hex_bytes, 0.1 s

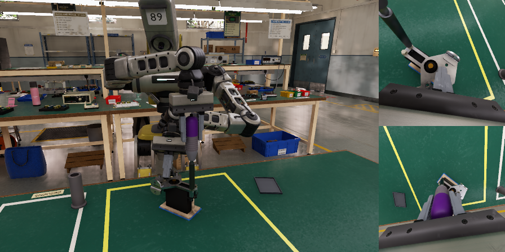R 5 218 649, 1 100 -1, -96 1 -28, 36. L -76 369 716, -11 80 -59, -98 0 17, 0. Base. Camera 1234, 0 28 96, 100 1 0

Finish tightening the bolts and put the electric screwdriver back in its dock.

800800800800800800C3A800800800800800800FFF800800800
